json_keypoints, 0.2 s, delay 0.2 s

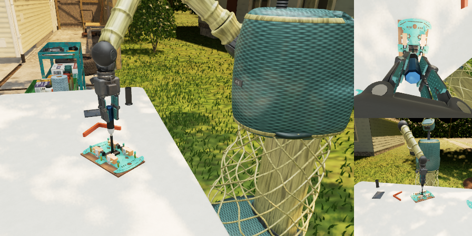R 719 -43 192, -1 2 -100, -94 -34 0, 26. Base. Camera 777 937 599, -29 -87 -40, -95 31 3
{"arm": {"points": [719.9, -45.1, 311.9, 740.6, -34.7, 191.9, 697.5, -50.6, 191.9]}, "base": [0.0, 0.0, 0.000]}

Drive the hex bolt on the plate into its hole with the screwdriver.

{"arm": {"points": [720.0, -45.5, 313.5, 728.4, -39.7, 193.5, 709.6, -46.6, 193.5]}}
